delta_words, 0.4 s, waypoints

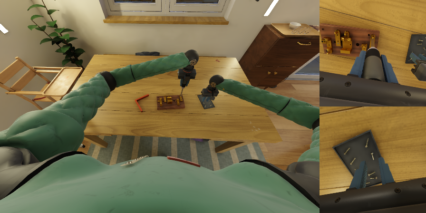R 375 719 521, 0 100 0, -100 0 -3, 26. L 175 573 558, 0 100 0, 100 0 -4, 31. Camera 762, 0 84 54, 100 0 0

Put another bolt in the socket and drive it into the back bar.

R right 0 tipaway 0 L left 2 down 2 tipaway 0 close 10
